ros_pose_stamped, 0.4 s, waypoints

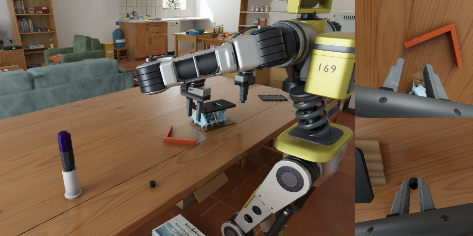R 368 -242 98, 0 0 -100, 0 -100 0, 15. L 354 134 120, 3 0 -100, 100 0 3, 36. Base. Camera -296 889 520, 65 -66 -38, -71 -70 1
right_pose: {position: {x: 0.3679, y: -0.2419, z: 0.0983}, orientation: {x: 1.000, y: -0.001, z: -0.002, w: 0.000}}
right_gripper: {position: 0.0153}
left_pose: {position: {x: 0.3540, y: 0.1338, z: 0.1203}, orientation: {x: 0.709, y: 0.706, z: 0.010, w: 0.010}}
left_gripper: {position: 0.0360}
base: {forward: 0.0000, left: 0.0000, turn_left: 0.000}

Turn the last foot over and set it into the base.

right_pose: {position: {x: 0.4248, y: -0.1846, z: 0.1315}, orientation: {x: 1.000, y: -0.001, z: 0.001, w: 0.002}}
right_gripper: {position: 0.0110}
left_pose: {position: {x: 0.3217, y: 0.2259, z: 0.1030}, orientation: {x: 0.708, y: 0.706, z: 0.010, w: 0.008}}
base: {forward: -0.0002, left: -0.0001, turn_left: 0.000}
